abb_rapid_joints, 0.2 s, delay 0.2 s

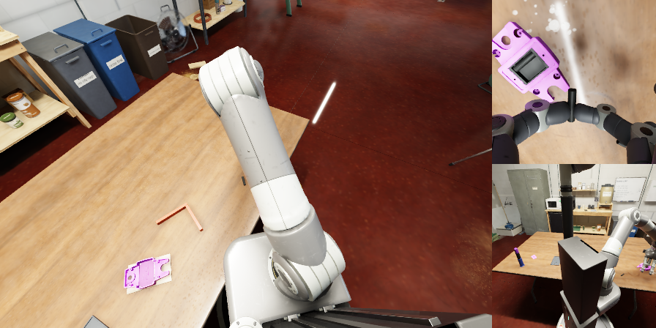R joints -25 46 -36 89 11 71 107, 652 2 86, -7 2 -100, -84 -54 5, 3, tips 0 -16 158, 30 106 171, 0 9 159, -30 105 171. Torso joints 681. Base. Camera 11 143 779, 56 -11 -82, -19 -98 0
MoveAbsJ [-24.5,45.7,-36.4,88.6,10.7,70.6,107.0], vmax, fine, tool0;
g_MoveTo 2.5;
Set_thumb [0.0,-16.4,158.1];
Set_index [30.3,105.6,170.8];
Set_middle [0.0,9.5,159.4];
Set_ring [-30.3,105.2,171.0];
Set_torso [680.8];
Set_base [0.0,0.0,0.0];

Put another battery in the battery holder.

MoveAbsJ [-25.6,51.3,-41.7,82.0,17.2,76.9,129.4], vmax, fine, tool0;
g_MoveTo 0.4;
Set_thumb [0.0,-13.7,157.0];
Set_index [30.3,105.5,170.2];
Set_middle [0.0,5.5,157.2];
Set_ring [-30.3,105.6,170.6];
